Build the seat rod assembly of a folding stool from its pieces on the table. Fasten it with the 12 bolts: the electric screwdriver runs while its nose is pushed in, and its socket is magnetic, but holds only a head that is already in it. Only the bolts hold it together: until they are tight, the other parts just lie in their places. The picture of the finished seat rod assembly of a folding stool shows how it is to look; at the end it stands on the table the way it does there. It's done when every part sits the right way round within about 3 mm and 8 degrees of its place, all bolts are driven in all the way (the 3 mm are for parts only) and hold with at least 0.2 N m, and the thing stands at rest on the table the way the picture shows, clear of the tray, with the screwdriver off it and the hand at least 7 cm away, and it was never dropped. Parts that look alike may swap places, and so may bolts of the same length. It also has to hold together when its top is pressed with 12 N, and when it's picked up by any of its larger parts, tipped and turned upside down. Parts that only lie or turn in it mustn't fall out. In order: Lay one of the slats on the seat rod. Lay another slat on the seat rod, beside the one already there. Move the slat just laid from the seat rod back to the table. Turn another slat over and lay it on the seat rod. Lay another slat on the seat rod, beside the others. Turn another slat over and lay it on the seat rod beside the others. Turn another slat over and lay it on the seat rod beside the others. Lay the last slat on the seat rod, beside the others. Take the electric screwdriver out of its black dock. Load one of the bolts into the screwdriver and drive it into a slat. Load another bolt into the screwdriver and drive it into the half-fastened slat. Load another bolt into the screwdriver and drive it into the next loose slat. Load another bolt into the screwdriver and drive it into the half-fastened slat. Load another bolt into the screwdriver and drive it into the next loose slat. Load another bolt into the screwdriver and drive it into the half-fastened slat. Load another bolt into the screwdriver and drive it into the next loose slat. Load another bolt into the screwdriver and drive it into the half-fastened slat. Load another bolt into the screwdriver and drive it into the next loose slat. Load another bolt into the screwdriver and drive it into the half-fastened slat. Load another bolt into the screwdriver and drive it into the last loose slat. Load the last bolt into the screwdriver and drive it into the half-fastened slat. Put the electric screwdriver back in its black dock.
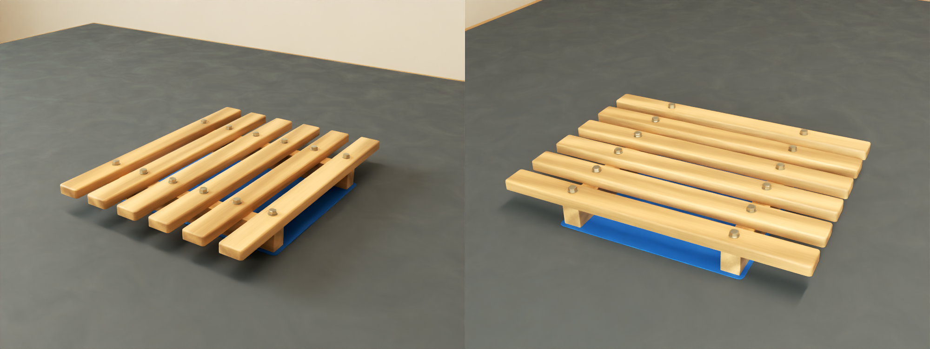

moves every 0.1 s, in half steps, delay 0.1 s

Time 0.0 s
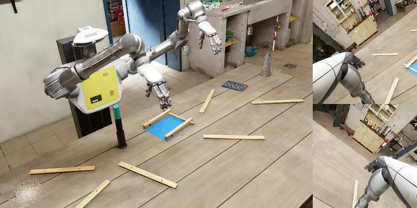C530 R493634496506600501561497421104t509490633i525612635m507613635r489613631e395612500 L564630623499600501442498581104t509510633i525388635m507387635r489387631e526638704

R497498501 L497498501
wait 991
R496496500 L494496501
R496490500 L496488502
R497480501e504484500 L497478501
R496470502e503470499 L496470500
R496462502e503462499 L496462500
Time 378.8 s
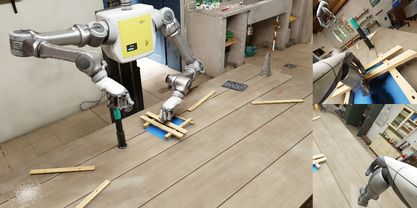C530 R455641490505600504589497454026t515522622i517580624m507547580r490543572e352579539 L500709562485597482564523573008t517466622i519433624m507451568r488453560e550680673

Lt503491498
L501496503t502491498
L501490503t502491498
L501486503t502491498
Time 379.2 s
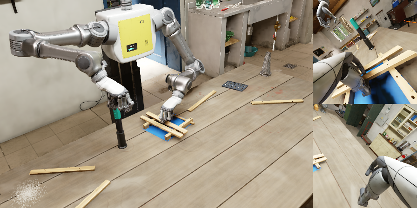C530 R455641490505600504589497454026t515522622i517580624m507547580r490543572e352579539 L500709562485597482564523573008t517466622i519433623m507451568r488453560e550680673

L501486503t502491498
L501488503t502491497
L500492500500496500500t502491497
L500496500500492500500t502491497
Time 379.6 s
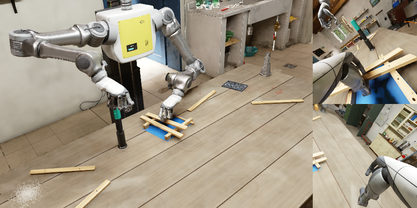C530 R455641490505600504589497454026t515522622i517580624m507547580r490543572e352579539 L500706562486597482564523573008t517466622i519433623m507451568r488453560e551680673

L499498502499492502500t502491498
L499498502499492502500t502491498
L499504502t502491498
L499510502t503491498
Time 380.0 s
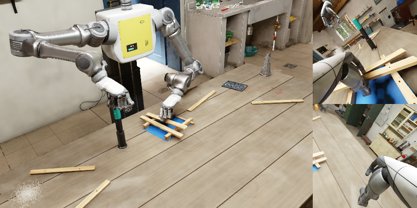C530 R455641490505600504589497454026t515522622i517580624m507547580r490543572e352579539 L500706562486597481559524577008t517466622i519433623m507451568r488453560e548681674

L499512502t503491498
L498510503t503491498
L498504503t503491497
L499500502t503491497
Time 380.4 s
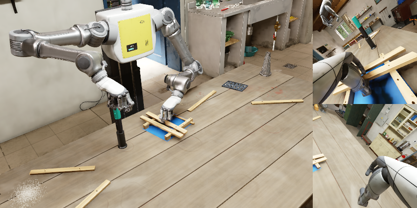C530 R455641490505600504589497454026t515522622i517580624m507547580r490543572e352579539 L500709562486597481559523577009t517467622i519433623m507451568r488453560e547682675

Lt503490497
L501500503t503491498
Lt503491498
L499502502t503491498
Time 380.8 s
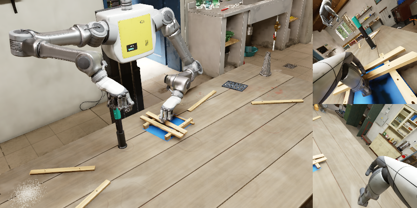C530 R455641490505600504589497454026t515522622i517580624m507547580r490543572e352579539 L500709562486597481559524577009t517467622i519433623m507451568r488453560e547682675

Lt503490498
Lt503490498
Lt503490498
Lt503490497
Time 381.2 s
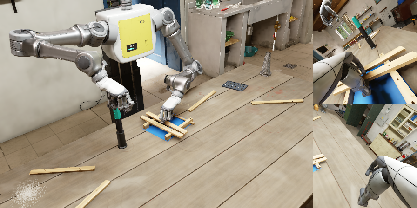C530 R455641490505600504589497454026t515522622i517580624m507547580r490543572e352579539 L500709562486597481559524577009t517467622i519433623m507451568r488453560e547682675

Lt503490497
Lt503490497
Lt503490497
Lt503490497
